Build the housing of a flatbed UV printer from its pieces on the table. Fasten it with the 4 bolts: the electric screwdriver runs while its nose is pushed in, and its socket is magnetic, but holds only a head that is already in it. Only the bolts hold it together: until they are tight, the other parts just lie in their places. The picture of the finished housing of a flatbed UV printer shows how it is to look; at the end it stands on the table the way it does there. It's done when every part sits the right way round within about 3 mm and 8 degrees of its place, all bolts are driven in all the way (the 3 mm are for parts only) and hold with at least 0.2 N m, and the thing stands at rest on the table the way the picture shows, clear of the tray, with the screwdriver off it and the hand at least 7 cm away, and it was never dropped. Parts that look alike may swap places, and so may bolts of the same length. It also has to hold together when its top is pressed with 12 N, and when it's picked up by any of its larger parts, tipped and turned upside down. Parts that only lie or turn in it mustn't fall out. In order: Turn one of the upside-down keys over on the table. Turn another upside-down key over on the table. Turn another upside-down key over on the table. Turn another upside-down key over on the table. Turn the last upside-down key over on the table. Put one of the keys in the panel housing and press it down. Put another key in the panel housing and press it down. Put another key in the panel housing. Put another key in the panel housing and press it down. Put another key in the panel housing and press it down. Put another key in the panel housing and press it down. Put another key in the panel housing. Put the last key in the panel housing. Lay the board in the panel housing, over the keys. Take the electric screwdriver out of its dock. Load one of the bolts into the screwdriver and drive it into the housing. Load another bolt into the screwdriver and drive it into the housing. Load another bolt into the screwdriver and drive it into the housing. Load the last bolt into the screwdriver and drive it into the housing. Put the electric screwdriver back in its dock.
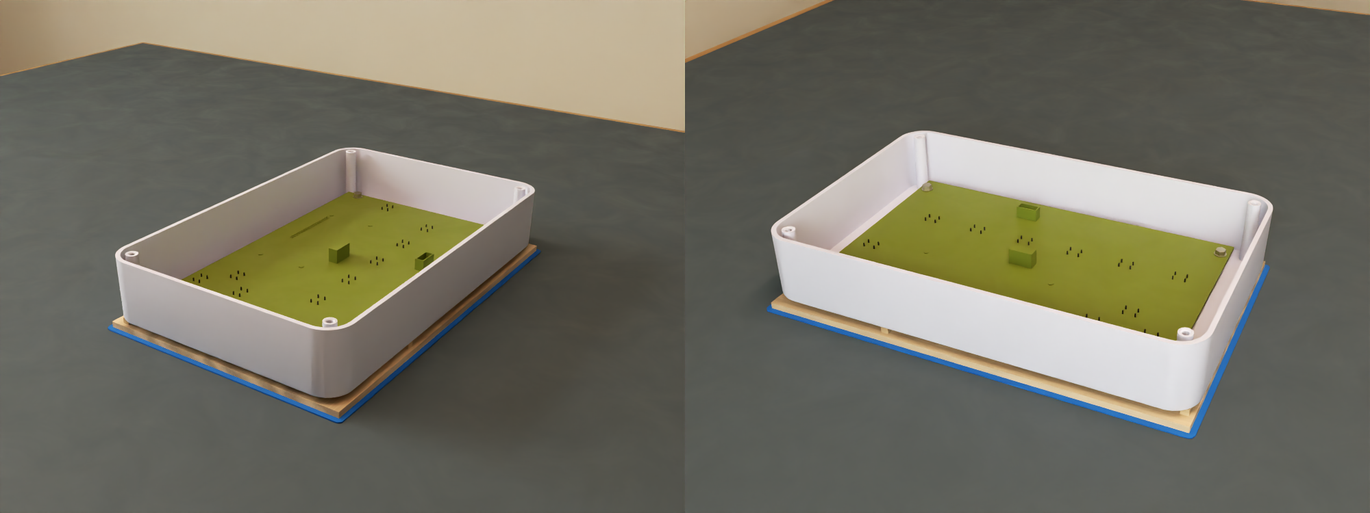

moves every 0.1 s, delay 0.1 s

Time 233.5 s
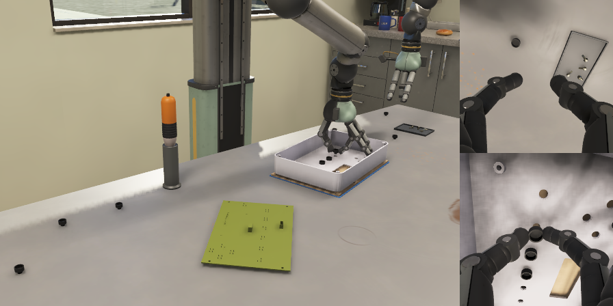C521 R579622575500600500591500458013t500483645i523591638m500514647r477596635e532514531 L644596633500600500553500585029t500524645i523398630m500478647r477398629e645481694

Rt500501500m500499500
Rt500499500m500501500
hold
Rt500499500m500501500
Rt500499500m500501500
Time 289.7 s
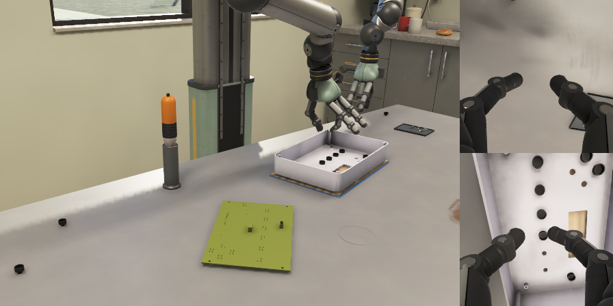C521 R564604565518598509576492436024t500478645i523603629m500520646r477603629e500508507 L608608640499600499557501582029t500524645i523399631m500478647r477397629e644491690

R461502467e458489482 L458516510499502500500
R460502467499500501500 L467517507500502500500e499522487
R459502466499500502500 L479518504
R459502465 L492518501
R459503466499500501500 L497513501
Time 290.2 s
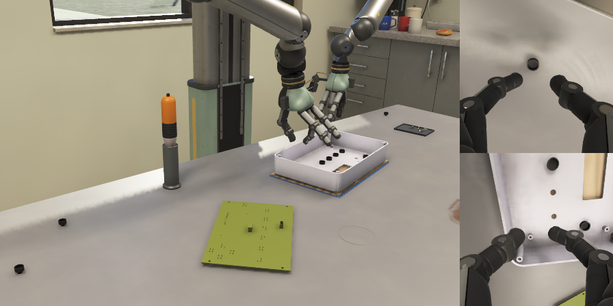C521 R542605547515599508576493436024t500478645i523603629m500520646r477603629e475502500 L591618643499600499560501580029t500524645i523399631m500478647r477397629e643502685

R460502466499500502500
R460502467e459484500
R459502469499500501500t500499500 L500499501
R458502470499500501500
R456503470499500502500
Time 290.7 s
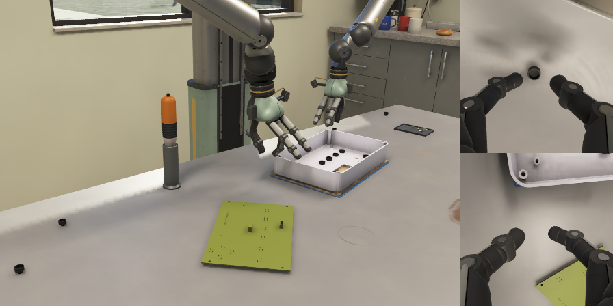C521 R520607529513599506577494436025t500478645i523603629m500520646r477603629e450494501 L591620643499600499560502580029t500524645i523399631m500478647r477397629e643502685

R456504471
R457503472499500501500e466486511
R456502473499500501500
R455502474499500502500
R453502475499500502500
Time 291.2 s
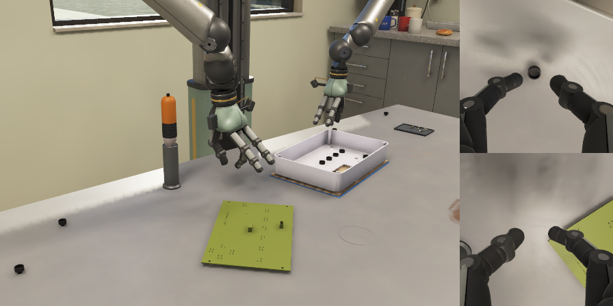C521 R499609515511599505577495436025t500478645i523603629m500520646r477603629e434488507 L591620643499600499560502580029t500524645i523399631m500478647r477397629e643503685

R453502477499500501500t500499500m500501500
R452502478499500501500
R452502480499500502500
R452502481
R452502481499500501500m500501500
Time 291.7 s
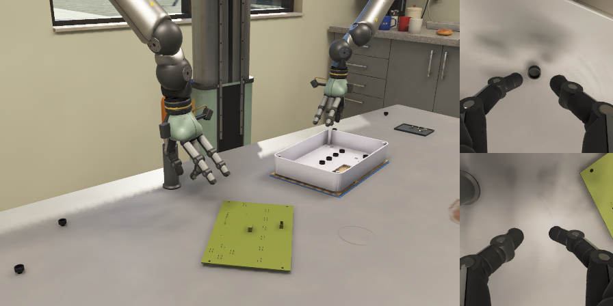C521 R472610502508600503577496436027t500477645i523603629m500521646r477603629e419482515 L591620643499600499560502580029t500524645i523399631m500478647r477397629e643502685

R452502482498500501500
R452502482498500502500
R451502482
R450502481499500501500t500499500
R451502482499500502500
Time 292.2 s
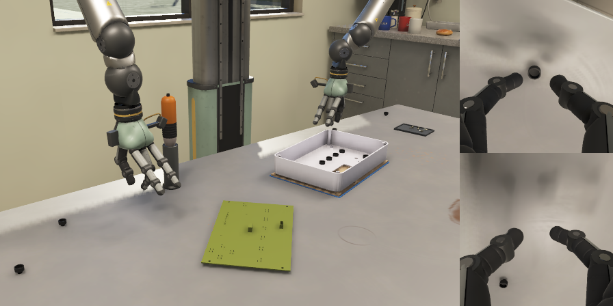C521 R446612491505600501577497437028t500477645i523603629m500522646r477603629e412478522 L591620643499600499560502580029t500524645i523399631m500478647r477397629e643503685

R450502482
R452502482499500501500
R452502482499500502500t500499500m500501500
R459504484499500502500
R466508487
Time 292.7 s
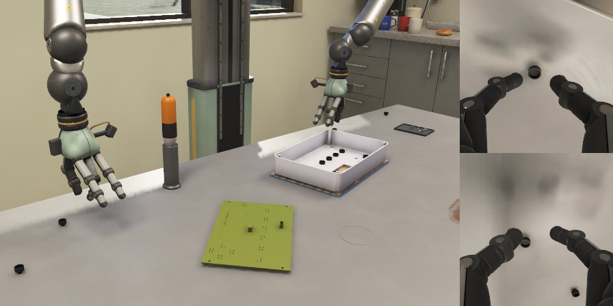C521 R419613481503600500578498437029t500476645i523603629m500522646r477603629e411478523 L591620643499600499560502580029t500524645i523399631m500478647r477397629e643503685

R479512493499500501500
R492515498
R499511501
hold
hold
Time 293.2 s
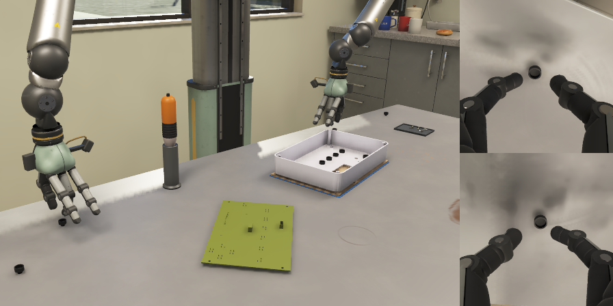C521 R409620477502600500578499437030t500475645i523603629m500523646r477603629e415484520 L591620643499600499560501580029t500524645i523399631m500478647r477397629e643503685

R500499501
hold
hold
hold
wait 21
L500502501
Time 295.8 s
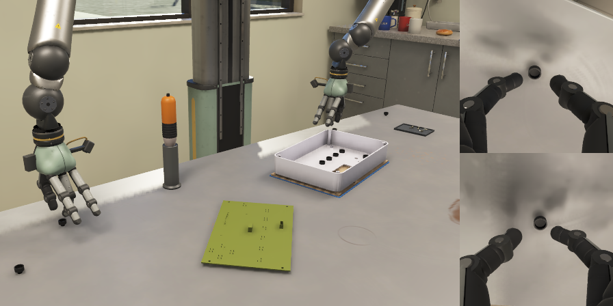C521 R409620477502600499577498437030t500475645i523603629m500523646r477603629e415484520 L591620643499600499560501580029t500524645i523399631m500478647r477397629e643503685

L501508499
L501512498t500499500m500501500
L500511499
L500509500499500500500t500498499i500498498m500502499
L500507501t500499500i500497497e501502495
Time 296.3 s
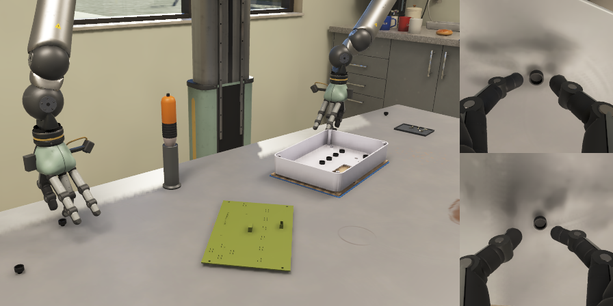C521 R409620477501600499577498437030t500475645i523603629m500523646r477603629e415484520 L591624642499600499560502580027t500523645i523399631m500478647r477397629e643505682

L500505501t500498500
L501503500t500499500
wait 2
Lt500497500i500498498m500501500
Lt500495500m500504500
Lt500495500
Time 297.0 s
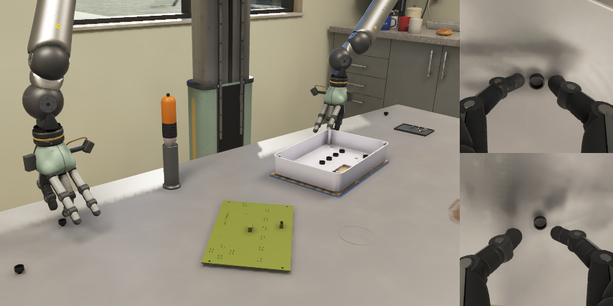C521 R409620477502600499577498437030t500475645i523603629m500523646r477603629e415484520 L591627642499600498560502580023t500521645i523400632m500480646r477397629e643506681

Lt500495500m500504500
Lt500495500i500497497m500504500
Lt500495500m500504500
Lt500499500m500501500
Lt500497498i500498499m500505498r500503503
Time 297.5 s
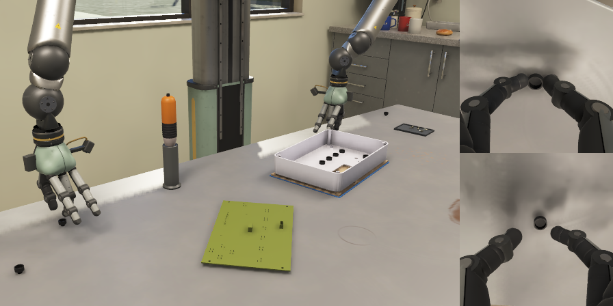C521 R409620477502600499577498437030t500475645i523603629m500523646r477603629e415484520 L591626642499600498560502580014t500516645i523401632m500484647r477397629e643506681

Li500501500r500506505
Lt500496498i500502501m500506498r500506505
Lt500496499i500505503r500505504
Li500505504r500506504
Lr500505504
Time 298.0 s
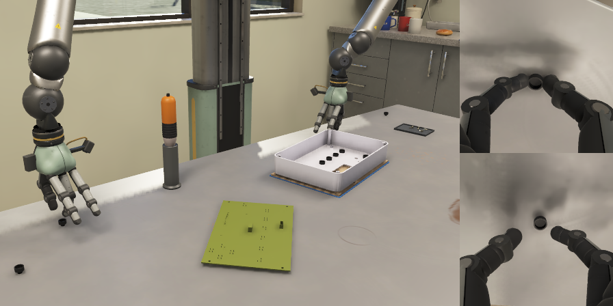C521 R409620477502600499577498437030t500475645i523603629m500523646r477603629e415484520 L591627642499600498560502580013t500515645i523403634m500485646r477403634e643506681

Li500503503r500504503
L500495501i500503502r500503502
L500485501r500502501
L500476496
L501471484
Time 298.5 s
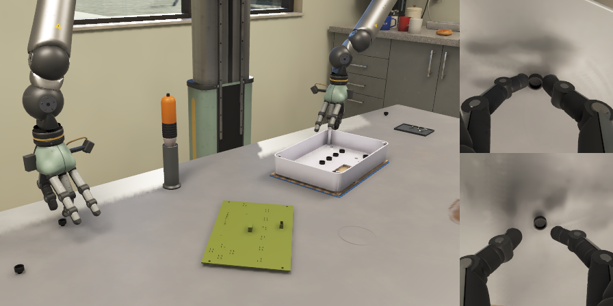C521 R409620477502600499577498437030t500475645i523603629m500523646r477603629e415484520 L591624642499600498560502580013t500515645i523409638m500485646r477409638e643504682

L501470471
L501472461
L502474457501499500500
L502475456e508504447
L502477455
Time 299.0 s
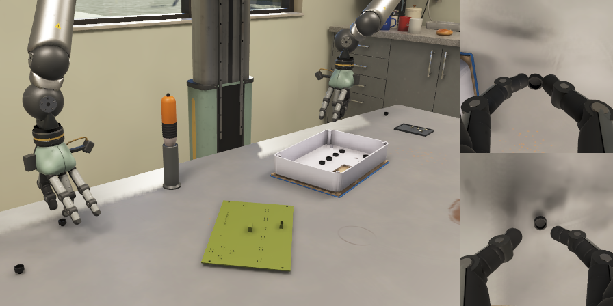C521 R409620477501600499577498437030t500475645i523603629m500523646r477603629e415484520 L592607623499600498559502581013t500515645i523409638m500485646r477409638e648504665

L502480454501499499500
L501486454
L501491451e498491445
L501496451501499500500
L502500450e491495454
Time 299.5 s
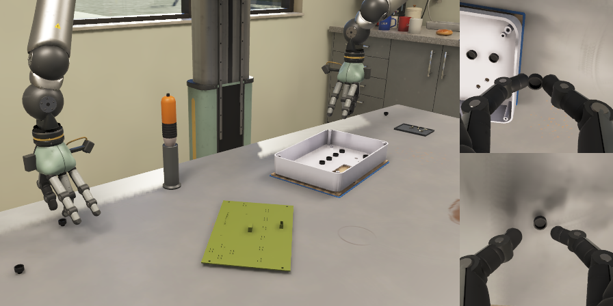C521 R409620477502600499577498437030t500475645i523603629m500523646r477603629e415484520 L592599600500600499558501581013t500515645i523409638m500485646r477409638e648503642

L501505452
L502507451
L502510456
L502512464499499500500
L501516475
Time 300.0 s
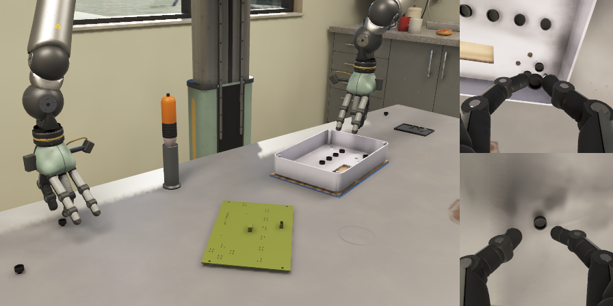C521 R409620477501600499577498437030t500475645i523603629m500523646r477603629e415484520 L593603570500600500557500582013t500515645i523409638m500485646r477409638e639504618

L500519486
L500521494
L501522498e492509494
L501521501
L500518501e493513501
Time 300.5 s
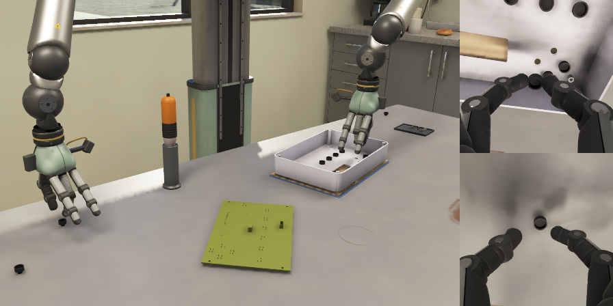C521 R409620477501600499577498437030t500475645i523603629m500523646r477603629e415484520 L593614564500600500557500582013t500515645i523409638m500485646r477409638e635509615

L500514502
L500507502500500500500
hold
hold
hold
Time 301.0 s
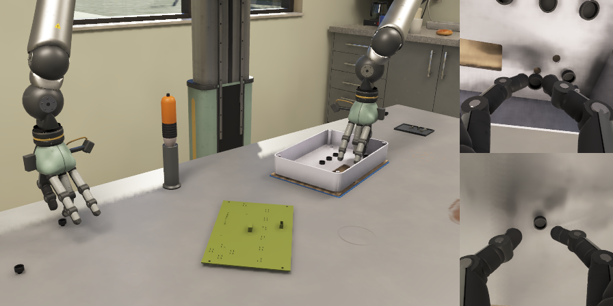C521 R409620477502600499577498437030t500475645i523603629m500523646r477603629e415484520 L593619564500600500557500582013t500515645i523409638m500485646r477409638e633512616

hold
hold
L500499501
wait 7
L501502502
L501507502
L501509503
L500508502
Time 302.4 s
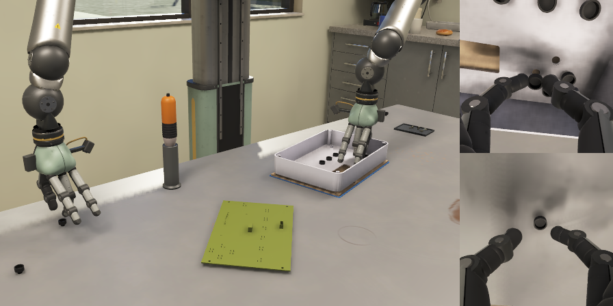C521 R409620477502600499577498437030t500475645i523603629m500523646r477603629e415484520 L593622564500600500557500582013t500515645i523409638m500485646r477409638e633513616

L500505501t500498499m500503499
Lt500501500m500501500
Lm500499500
Lt500501500
Lt500501500m500499500
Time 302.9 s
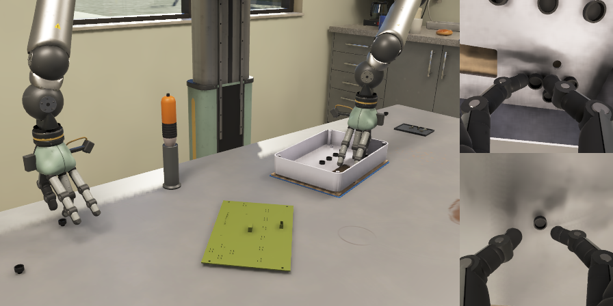C521 R409620477502600499577498437030t500475645i523603629m500523646r477603629e415484520 L593623564500600500557500582015t500516645i523409638m500483647r477409638e632514616

Lt500501500m500498500
Lt500502500m500498500
Lt500503500i500498499r500498499
Li500493495r500493495
Li500492494r500491494
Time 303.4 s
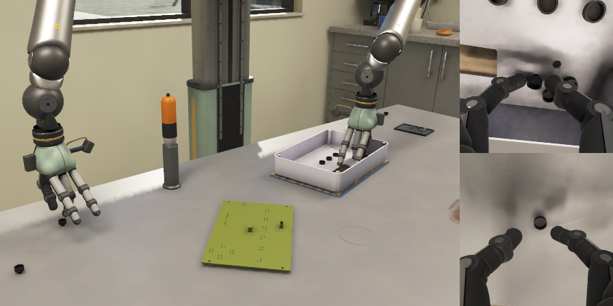C521 R409620477502600499577498437030t500475645i523603629m500523646r477603629e415484520 L593623564500600500557500582019t500519645i523408637m500481647r477408637e632514616

L500498501i500492494r500492494
L500496502i500494495r500495495
L501494502
L501491501r500499499
L500489500i500497497
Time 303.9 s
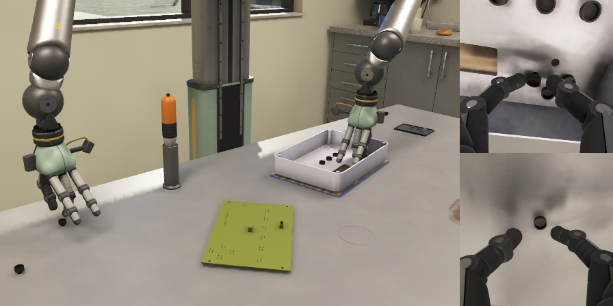C521 R409620477502600499577498437030t500475645i523603629m500523646r477603629e415484520 L593621565500600500557500582021t500520645i523400632m500481647r477401633e633513616

L500489500r500497498
L500492501r500496496
L500496501r500497498
hold
hold
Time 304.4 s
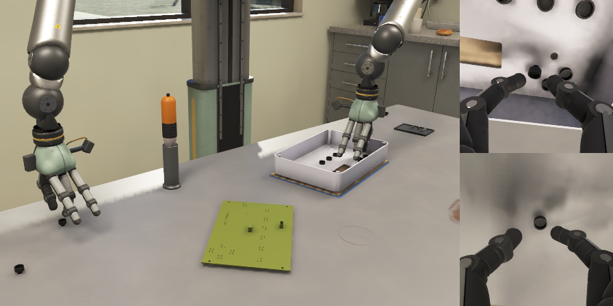C521 R409620477502600499577498437030t500475645i523603629m500523646r477603629e415484520 L593618564500600500557500582021t500520645i523400631m500481647r477397629e634512616

hold
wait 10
L499500500
L494503494
L490505490
L492506493
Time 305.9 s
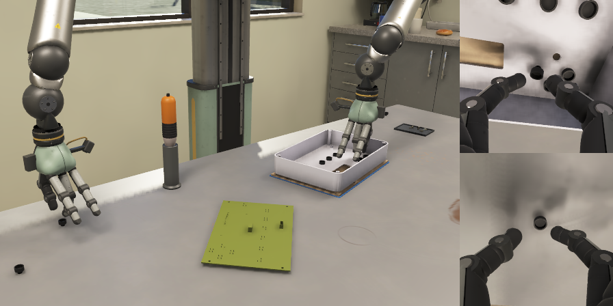C521 R409620477501600499577498437030t500475645i523603629m500523646r477603629e415484520 L592619562500600500557500582021t500520645i523400631m500481647r477398630e632513614

L496507497
L498507501
L499505503
L501503502
L501503500t500501500
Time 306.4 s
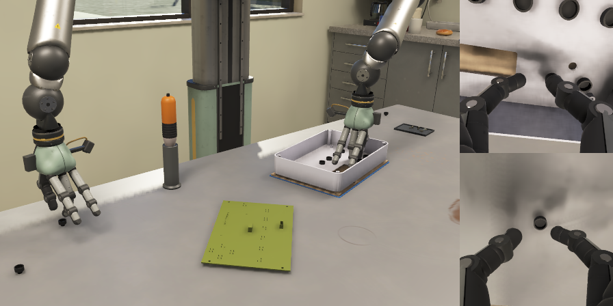C521 R409620477502600499577498437030t500475645i523603629m500523646r477603629e415483520 L590622561500600500557500582020t500519645i523400631m500481647r477398630e630514613

L501503499
L502504498
Lt500501501
L502502501499500500500t500501501
L504496504
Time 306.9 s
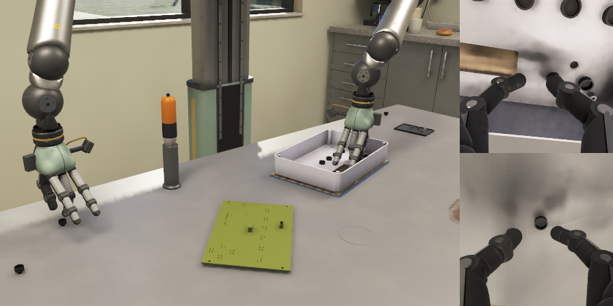C521 R408620477502600499577498437030t500475645i523603629m500523646r477603629e415484520 L590622560500600501557500582021t500520644i523400631m500481647r477398630e629514612

L506490507
L507488511
L507491512
L504495508
hold
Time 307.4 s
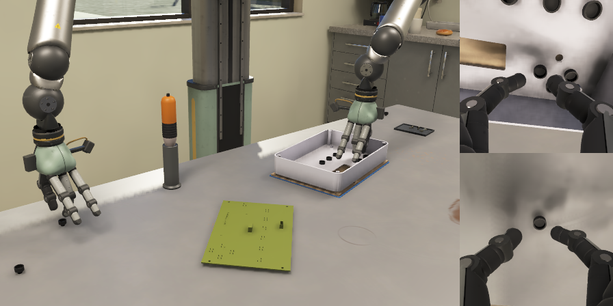C521 R409620477502600499577498437030t500475645i523603629m500523646r477603629e415484520 L593618564500600500557500582022t500521645i523400631m500481647r477399630e633512616

Lt500499500
hold
hold
hold
hold
hold
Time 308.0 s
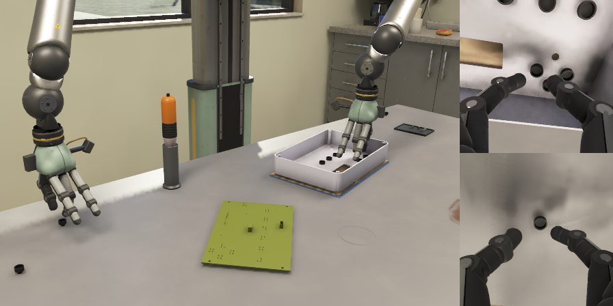C521 R409620477502600499577498437030t500475645i523603629m500523646r477603629e415484520 L593618564500600500557500582021t500520645i523400631m500481647r477399630e634512616

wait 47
R500499501
R501504499
R502510498t500502500m500499500
R502512499t500502499m500498499
R501510500t500504499i500495504m500495499r500496504
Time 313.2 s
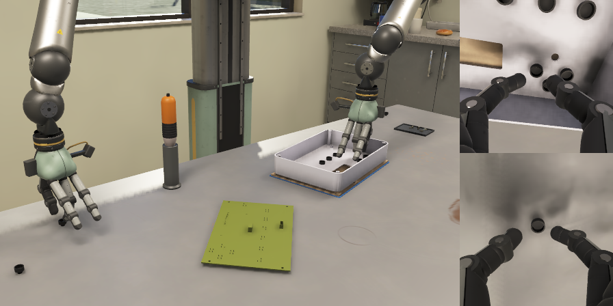C521 R409624476502600500578498437029t500476645i523603629m500522646r477603629e418487518 L593618564500600500557500582021t500520645i523400631m500481647r477399630e634512616

R500506501i500494505r500494505
R500504502i500494505r500494505
Rt500502500i500494505m500498500
R500500501t500502500i500494504m500498500r500495503
Rt500502500i500496503m500498500r500495503
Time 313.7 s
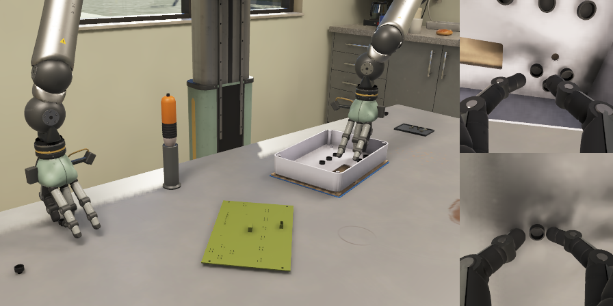C521 R409626476502600499577498437021t500480644i523594636m500518645r477596635e419489518 L593618564500600500557500582021t500520645i523400631m500481647r477399630e634512616

Rt500502500i500497502m500498500r500496503
Rt500502500m500498500r500498502
Rt500502500
Rt500502500m500498500
Rt500502500m500498500
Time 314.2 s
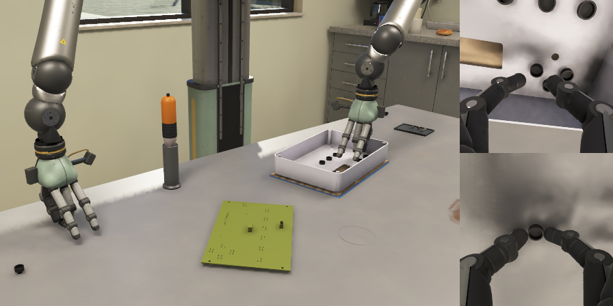C521 R409626475502600499577498437016t500482644i523591638m500515645r477592638e419489518 L593618564500600500557500582021t500520645i523400631m500481647r477399630e634512616

Rt500502500
Rt500502500m500498500
Rm500497499
Rt500502499
hold
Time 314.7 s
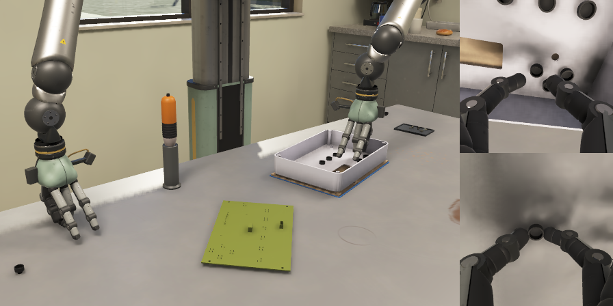C521 R409626475502600499577498437014t500483644i523591638m500515646r477591638e419489518 L593618564500600500557500582021t500520645i523400631m500481647r477399630e634512616

hold
Rt500502500m500497499
hold
hold
hold
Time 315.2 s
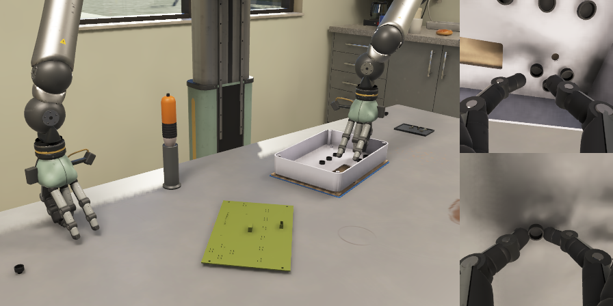C521 R409626476502600499577498437014t500483645i523591638m500515646r477591638e419489518 L593618564500600500557500582021t500520645i523400631m500481647r477399630e634512616

hold
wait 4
R500498502 Lt500501500
R500490502 L501491501
R501480502t500503499 L501480502
R514476505 L502470507t500501500m500499500e511484502
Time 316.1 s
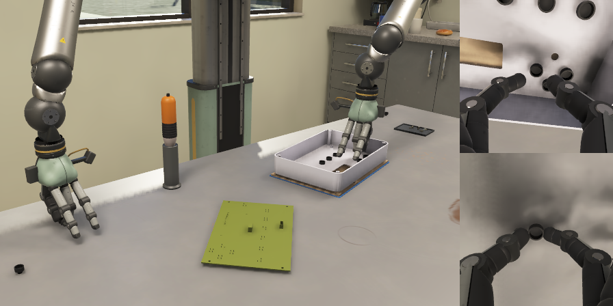C521 R409625476501600500577499437014t500483645i523591638m500515646r477591638e418488518 L593617564500600500557500582021t500520645i523400631m500481647r477399630e634512617

R530478510 L505465514t500501500
R542485513 L511475526499499499500
R549491515 L517490539499499498500
R552494516 L520500548t500501500m500499500
R552494515 L520502549499499499500
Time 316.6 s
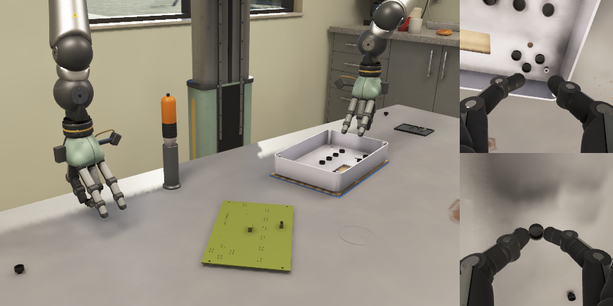C521 R429616481501600499578498437013t500484645i523591638m500515646r477591638e413480521 L599604577502600498556500583023t500521645i523399631m500480647r477399630e645504632

R550495514e510502491 L519503548498499498500e513492546
R550496515 L519504548
R550495514 L520504548499500498500t500501500
R550496516 L520504549499499498500
R550495517 L519503548499499498500
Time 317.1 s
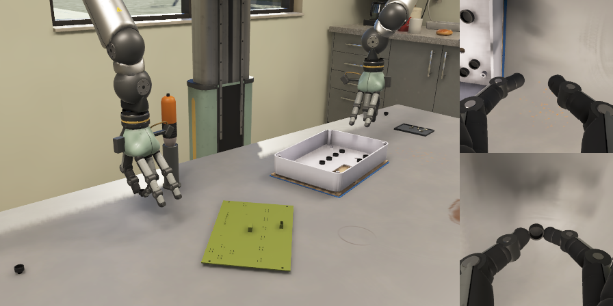C521 R454614488501600499577498437013t500484645i523591638m500515646r477591638e417482517 L609606601505600496555501583025t500522645i523399631m500480647r477399630e650500654

R551494518 L520503549499499498500
R549495520 L520504549498499499500m500499500
R548495521e528509483 L520504548498499499500
R547495523 L520504548498499498500
R547494523 L519504548
